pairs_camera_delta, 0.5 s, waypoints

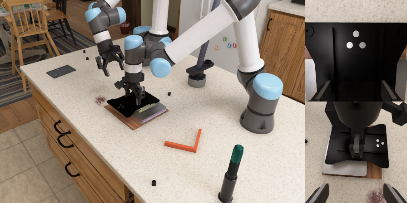R -183 -149 1265, 33 91 24, -70 40 -59, 85. L -93 -17 1234, -5 83 55, -67 -44 60, 75. Camera 761, 1 -82 -57

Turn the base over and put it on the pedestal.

R: position x=+0 y=+0 z=+0 rotation rx=+0.4 ry=-0.1 rz=+0.3 | L: position x=+0 y=+3 z=+2 grip=-10
